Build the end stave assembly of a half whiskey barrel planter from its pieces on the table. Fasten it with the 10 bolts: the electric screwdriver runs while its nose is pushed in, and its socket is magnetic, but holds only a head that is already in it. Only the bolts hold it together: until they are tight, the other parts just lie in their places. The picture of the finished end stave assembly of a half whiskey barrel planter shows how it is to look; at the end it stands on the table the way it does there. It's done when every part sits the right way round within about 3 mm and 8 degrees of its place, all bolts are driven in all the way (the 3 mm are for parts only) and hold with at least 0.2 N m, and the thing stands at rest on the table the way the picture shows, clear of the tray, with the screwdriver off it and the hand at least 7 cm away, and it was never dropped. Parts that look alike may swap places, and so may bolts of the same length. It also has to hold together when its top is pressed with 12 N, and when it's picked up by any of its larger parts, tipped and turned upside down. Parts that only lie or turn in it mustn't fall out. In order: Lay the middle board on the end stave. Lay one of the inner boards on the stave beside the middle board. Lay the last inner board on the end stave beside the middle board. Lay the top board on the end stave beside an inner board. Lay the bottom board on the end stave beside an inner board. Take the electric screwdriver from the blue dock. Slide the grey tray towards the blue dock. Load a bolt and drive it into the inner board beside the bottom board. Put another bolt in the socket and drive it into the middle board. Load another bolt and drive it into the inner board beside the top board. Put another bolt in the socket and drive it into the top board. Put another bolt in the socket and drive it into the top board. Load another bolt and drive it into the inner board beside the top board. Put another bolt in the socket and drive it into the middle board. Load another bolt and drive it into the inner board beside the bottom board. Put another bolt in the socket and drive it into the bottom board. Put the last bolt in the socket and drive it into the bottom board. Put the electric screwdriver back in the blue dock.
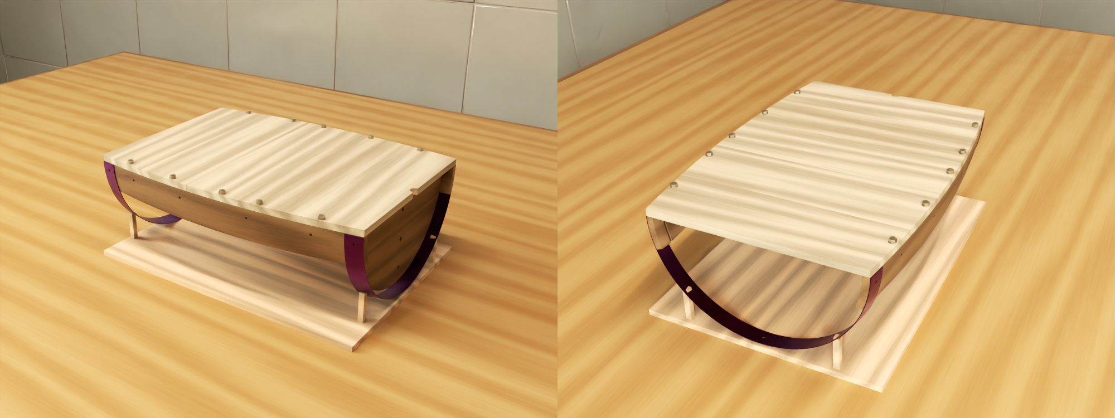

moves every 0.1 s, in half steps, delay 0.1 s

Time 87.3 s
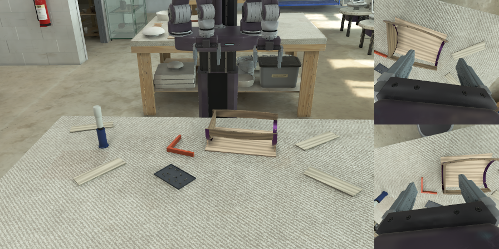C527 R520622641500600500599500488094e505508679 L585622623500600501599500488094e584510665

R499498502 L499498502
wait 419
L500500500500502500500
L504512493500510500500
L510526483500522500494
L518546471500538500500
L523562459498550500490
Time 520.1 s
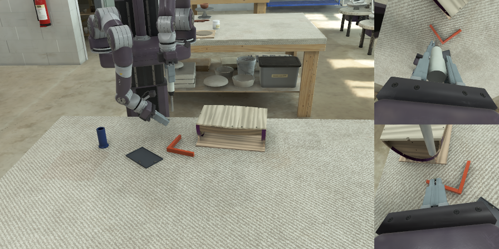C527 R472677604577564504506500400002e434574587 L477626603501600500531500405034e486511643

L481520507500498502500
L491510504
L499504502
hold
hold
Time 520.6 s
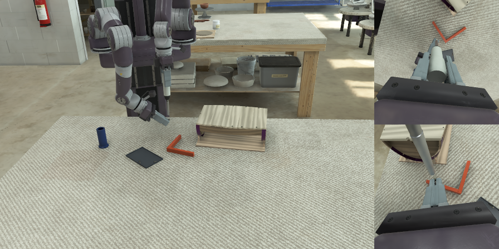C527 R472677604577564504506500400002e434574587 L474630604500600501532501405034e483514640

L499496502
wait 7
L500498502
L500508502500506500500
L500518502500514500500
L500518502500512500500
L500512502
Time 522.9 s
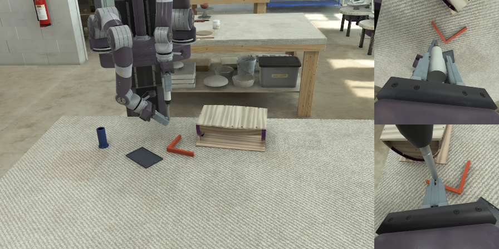C527 R472677604577564504506500400002e434574587 L474636604500600500532500405034e482517637

L498500507
L497500505500498500500
L496498501
L498496499502498500500
L500496498500500500500
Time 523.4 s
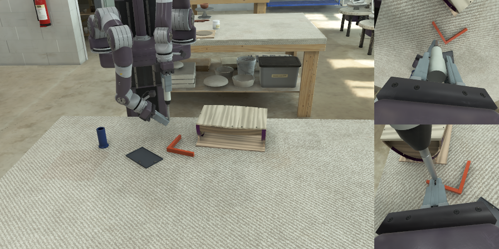C527 R472677604577563504506500400002e434574587 L474636604500600500534500406034e482517637

R500498502 L502496500499504502500
L502496501499508502500
L499498504498506500500
hold
L499498502500502500500
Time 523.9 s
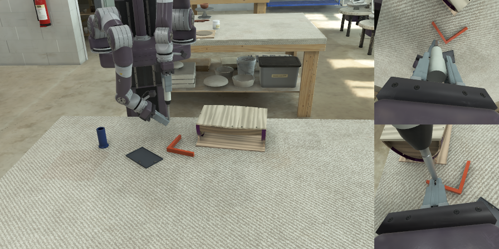C527 R472677604577564504505500400002e434573587 L474636604500600500531500405034e482517636

hold
hold
hold
hold
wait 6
R500498502500500500514
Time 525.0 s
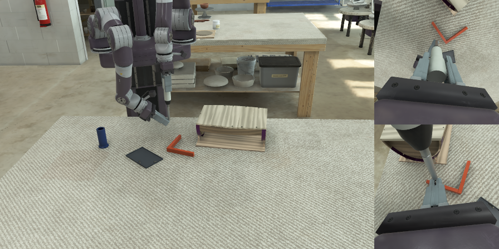C527 R472677604577564504506500400002e434573587 L474636604500600501530501405034e482517636

R500498502500500500506
hold
hold
R496500501 L500494502
R485500499 L500488502
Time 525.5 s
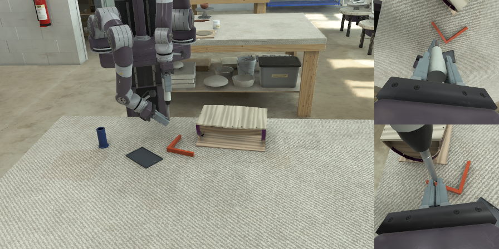C527 R472677604577564504506500400006e434573587 L474636604500600501530501405034e482518636

R470500497497504505500 L506480501
R455504486489512521500 L520466497500502500500
R445508476480518536504 L538456495500504500500
R443510469474518545504 L556456493500504498500
R445508460472520552497 L569462487500506498500
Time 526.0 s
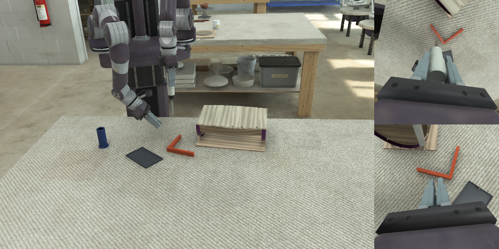C527 R461679600564576490497490401010e432570587 L480629603499600501528501404034e486514640

R449506453472520552497 L574470484500506500500
R450506448472520552500 L578478481498506499500
R456506445473524548497 L580486481498508499500
R460504444476526545500 L582492482500508498500
R464504445481530540500 L582500482500506498500
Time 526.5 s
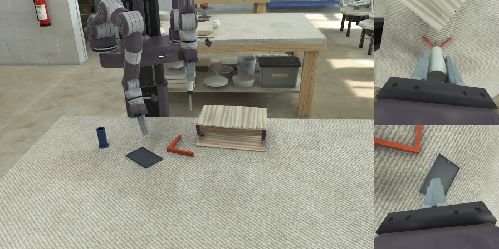C527 R448681585520590460489461408000e444562596 L501623598499600500522501402034e496511642

R466508446483536533500 L580506483500506498500
R469514450486542526500 L578512483500506498500
R473520455490548519500 L570518485500506498500
R476528463497552511500 L557524488500506498500
R478534468501552504500 L541526492
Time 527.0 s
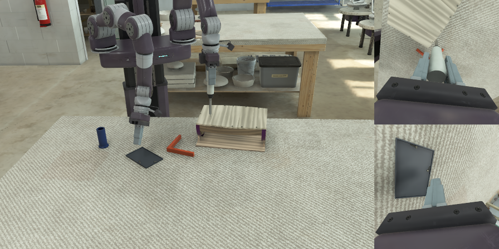C527 R439686570480585451468447421000e452566598 L522627593499600501516501401034e507516636

R483538480501546498500 L525524494500502498500
R489538488503536495500 L514520497500502498500
R495528497501520498500 L506512501
R498514500500506498500 L500506502
R499504502
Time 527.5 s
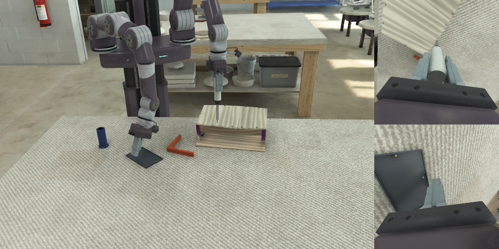C527 R436695566466586462444449435000e451576595 L528633591499600501515501401034e512521631

hold
hold
hold
hold
hold
hold
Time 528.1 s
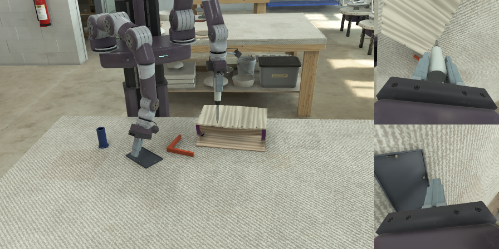C527 R436696566467586462443450435000e450577595 L528633591499600501515501401034e512521631

hold
hold
hold
hold
hold
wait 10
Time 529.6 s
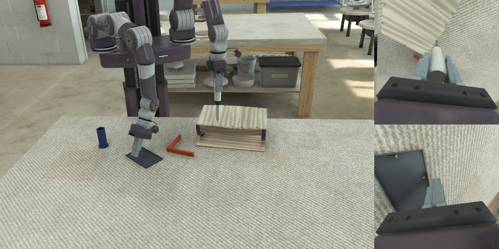C527 R436695566467586462443450435000e450577595 L528633591499600501515501401034e512521631

hold
hold
hold
hold
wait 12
R500502500 L500500502
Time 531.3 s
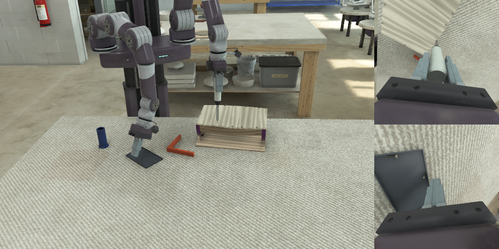C527 R436695566467586462443450435000e450577595 L528633591499600501515501401034e512521631

R505506495 L502506501
R508512492 L502508501
R510518491 L500506502
R509520494 L499504502
R504516499 L497502503
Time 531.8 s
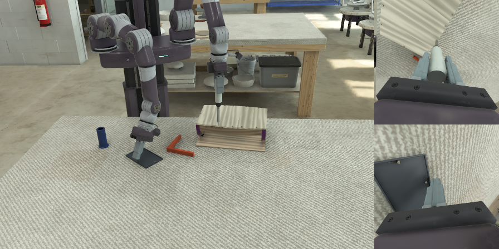C527 R438699564467586462444450435000e451580595 L529636591499600501515501401034e513523630

R501510504 L497500503
R501506506 L499500502
R502504508 L499500502
R504502507
R504500507
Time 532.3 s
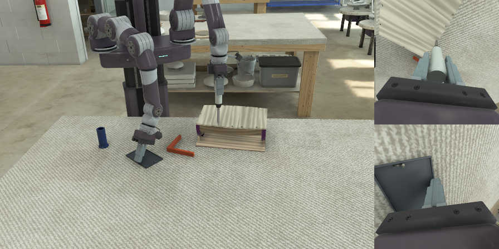C527 R439702565467586462444449435000e452584596 L529637591499600500515501401034e513523630

R504500509
R505500511
R505500511
R504498509
R504500509
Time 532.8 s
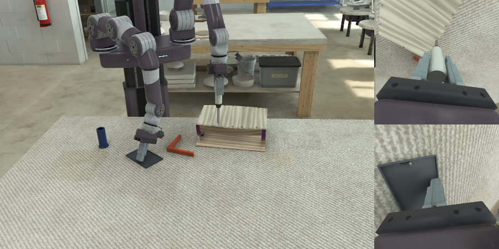C527 R441702567467586462444449435000e453584597 L529637591499600500515501401034e513523629

R504500507
R502498508
R501492506502498500500
R498484500502496501500
R495480497508478506500
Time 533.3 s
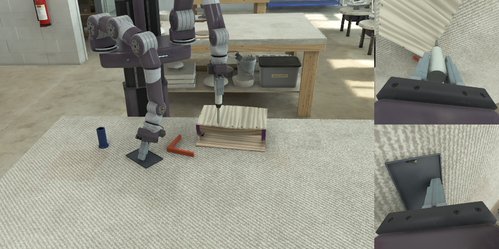C527 R443701568467586462444450434000e455583599 L529637591499600500515501401034e513523629

R493478496513450513500
R493480496519430520507
R494484493523416525500
R495488495523408527500
R497488497523406527500
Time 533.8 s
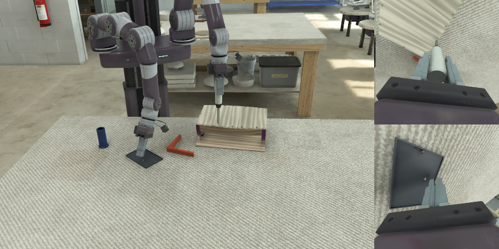C527 R442696567474588459492456410004e452577596 L529637591499600500515501401034e513523629

R499488496521408528504
R501488496519408528500
R503490497517406527500
R504492501515406527500
R503500503512416524500
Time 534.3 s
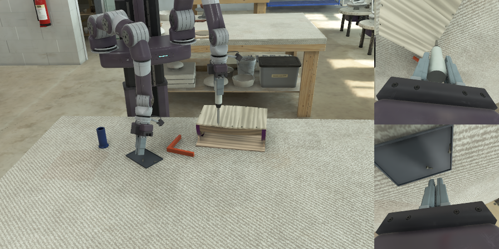C527 R443694565487590459577483438006e448572593 L529637591499600500515501401034e513523630

R505508503509434518500
R501514504505456513500
R499514502501480506500
R499508502500496500500
R499502502
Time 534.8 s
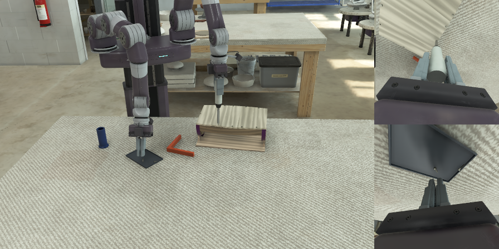C527 R443696566494592461599501486006e445574591 L529637591499600501515501401034e513523630

hold
hold
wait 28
R500500500500496500500
R500504500500488500500 L498500500
R502508501500478500500 L496504501
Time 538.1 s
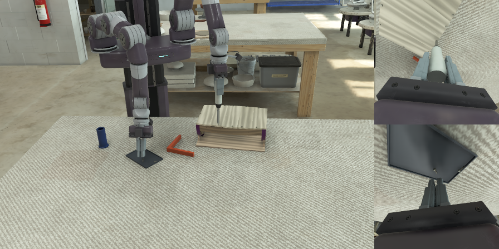C527 R444697566495592461599500488006e445574591 L529637591499600500515501401034e513523630

R504512501500470500500 L497506503
R504516499500474498500 L497506503
R502518500500486498500 L497508503
R500516500500494500500 L499510502
R500512500
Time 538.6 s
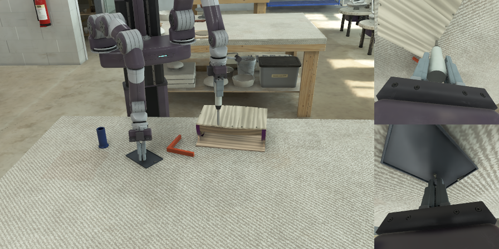C527 R445701566503592461600500508006e443579589 L529639591500600500515500401034e513525628

R500506502 L499506502
R500504502
hold
L499506502
hold
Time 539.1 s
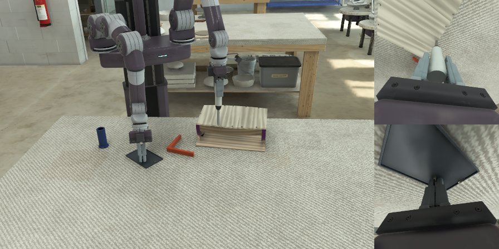C527 R445703566503592461600500508006e443580589 L529639591500600500515500401034e513525628

hold
hold
L499506502
hold
hold
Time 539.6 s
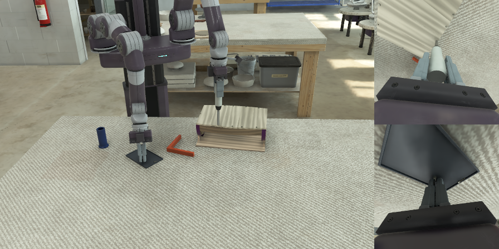C527 R445703566503592461600500508006e443580589 L529639591500600501515501401034e513525628

hold
L499506502
hold
hold
hold
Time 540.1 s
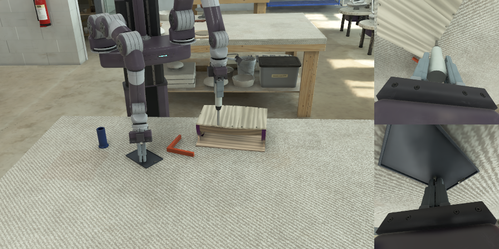C527 R445703566503592461600500508006e443580589 L529640591500600501515501401034e514525628

L499506502
hold
L497506503
hold
L499506502
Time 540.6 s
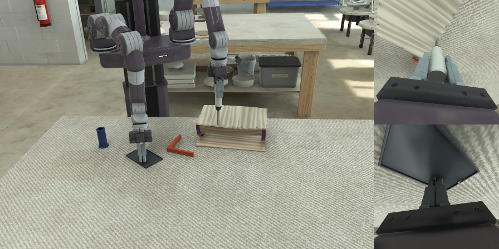C527 R445703566503592461600500508006e443580589 L529640591500600501515501401034e513525628

hold
hold
hold
L499506502
hold
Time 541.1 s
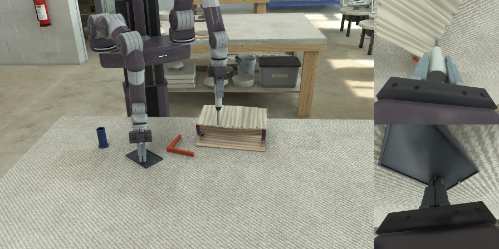C527 R445703566503592461600500508006e443580589 L529640591500600501515501401034e514526628

hold
L499506502
hold
hold
L498504500
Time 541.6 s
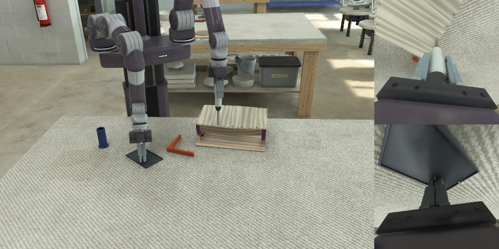C527 R445703566503592461600500508006e443580589 L529640591500600501515501401034e514526628

hold
hold
L499504502498502500490
L499502502498502500490
L498502500498502500490
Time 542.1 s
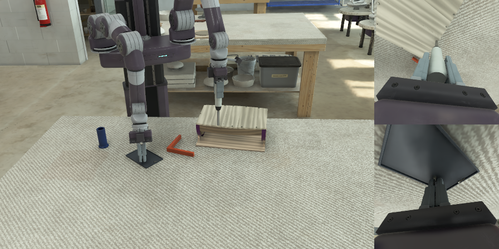C527 R445703566503592461600500508006e443580589 L529640591499600500515501401034e514526627

L498504500500502500490
hold
hold
hold
hold
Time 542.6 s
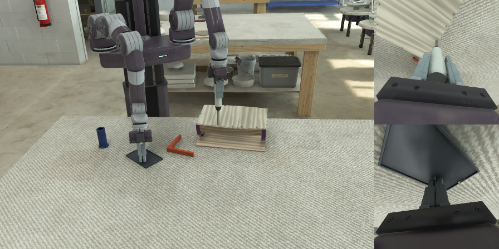C527 R445703566503592461600500508006e443580589 L529641591500600501514501401034e514526627

hold
hold
hold
hold
hold
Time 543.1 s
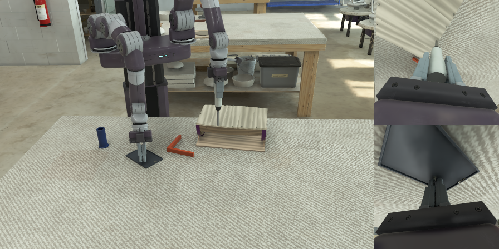C527 R445703566503592461600500508006e443580589 L529641591500600501514501401034e514526627

hold
hold
hold
hold
hold
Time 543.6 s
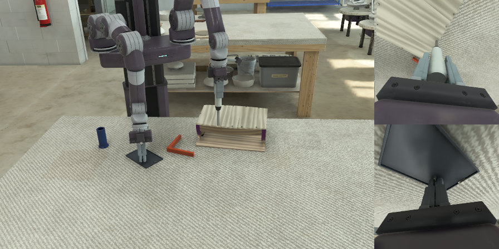C527 R445703566503592461600500508006e443580589 L529641591500600501514501401034e514526627

L498506500
hold
hold
L499504502
hold
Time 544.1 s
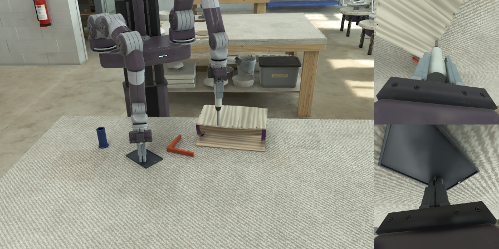C527 R445703566503592461600500508006e443580589 L529641591500600501514501401034e514526627

hold
hold
hold
L500506500
hold
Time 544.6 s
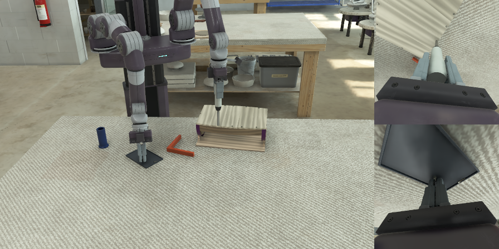C527 R445703566503592461600500508006e443580589 L529641591499600501514501401034e514526627

L499506502
L499506502
hold
hold
hold
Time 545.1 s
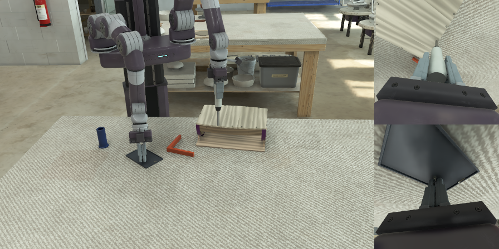C527 R445703566503592461600500508006e443580589 L529641591499600501514501401034e514526627

hold
hold
L499506502498494499500
L499502502498492499500
L500484500500496500500
L500468500500498500500
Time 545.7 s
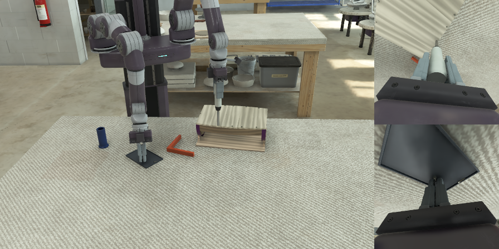C527 R445703566503592461600500508006e443580589 L529640591500600500518500402034e514526627

L499454502
L497450503
L499468502
hold
hold
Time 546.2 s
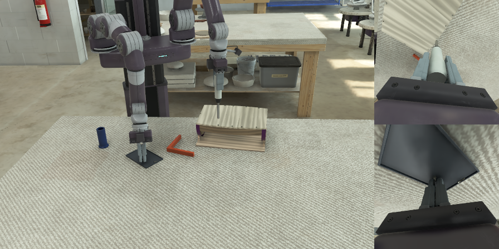C527 R445703565503592461600500508006e443580589 L529632592500600500518500402034e512520632

L498498500
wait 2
R499500502
R499498502
hold
R498496500
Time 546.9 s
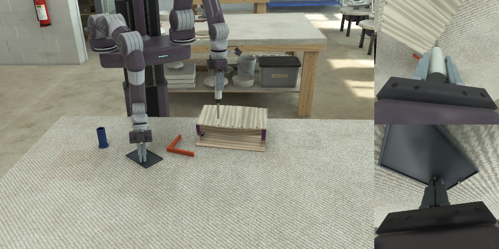C527 R445703566503592461600500508006e443580589 L529632591500600500518500402034e512520632

hold
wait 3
R499500502
hold
hold
hold
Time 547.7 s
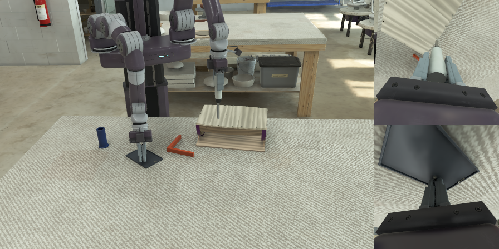C527 R445703566503592461600500508006e443580589 L529632591500600500518500402034e512520632

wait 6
R499500502500500500497
hold
hold
R498498500
hold
hold
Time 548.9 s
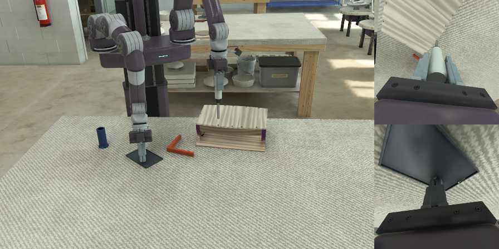C527 R445703566503592461600500508002e443580589 L529632591500600500518500402034e512520632

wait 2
R499496502
R499488502500500498500
R501474506500506492500
R505456511500518482500e498462490
R509448518503528470500 Le500502498
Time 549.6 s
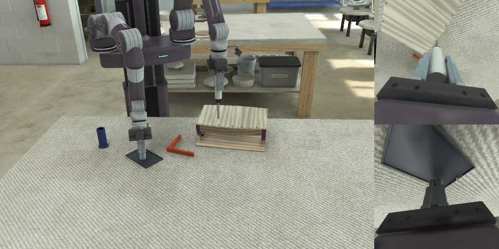C527 R445699566506592461600496505002e442577589 L529632591500600500518500402034e512520632

R517450529507534461500
R522456538511540454500
R527460543518544448500
R530468546526544446500
R533474550534544444500
